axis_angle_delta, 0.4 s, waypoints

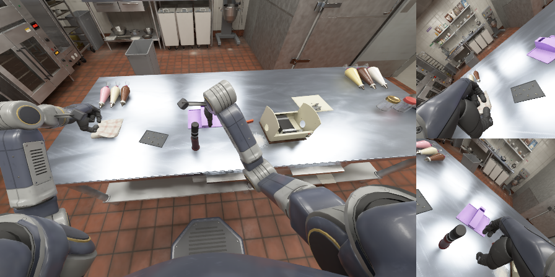R 521 -41 243, 2 -1 -100, 100 1 2, 45, tips 15 23 125, 23 83 127, 6 84 125, -10 40 63, -21 39 57. L 504 398 263, 14 0 -99, -99 0 -14, 3, tips 18 -34 106, 18 -60 108, 6 -44 74, -10 -40 66, -21 -39 60. Base. Camera 107 -4 673, 59 -5 -80, -7 -100 0

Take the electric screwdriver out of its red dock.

right position: 2.3 7.6 -0.2; rotation: 0.41 0.91 -0.03 1.5; gripper: 6.4; thumb: -0.1 -1.5 -0.1; index: 0.1 0.3 -0.2; middle: 0.0 0.2 0.0; ring: 0.0 0.0 0.3; little: 0.0 0.0 0.2
left position: 0.0 0.0 0.0; rotation: 0.97 0.18 -0.19 0.1; gripper: 0.3; thumb: 0.0 0.0 0.0; index: 0.0 0.1 0.0; middle: 0.0 0.0 -0.1; ring: 0.0 -0.1 -0.1; little: 0.0 0.0 0.0
base: 0.0 0.0 0.0
